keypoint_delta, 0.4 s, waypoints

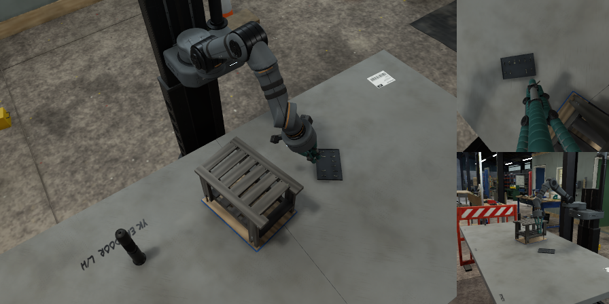R 215 1089 773, 40 91 11, 48 -10 -87, 9. Base. Camera 1242, -7 80 60, 100 8 0

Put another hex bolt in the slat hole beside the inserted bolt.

R438465455563460516538475519
